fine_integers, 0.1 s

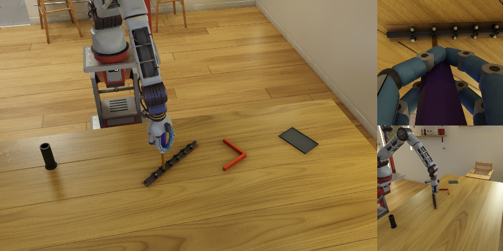R 774 145 148, -2 8 -100, -61 79 8, 0, tips 22 0 143, 18 9 146, -18 4 143, -18 -6 145. Base. Camera 1806 4 1125, -74 17 -64, 22 98 1
77429,14536,14773,-10012,29642,1337,0,2162,-2,14318,1842,866,14626,-1842,381,14298,-1842,-555,14546,0,0,0

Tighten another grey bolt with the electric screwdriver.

77438,14597,14282,-10023,29640,1373,0,1848,1959,13024,1842,-2846,12087,-1842,-2500,12312,-1842,2872,12105,0,0,0
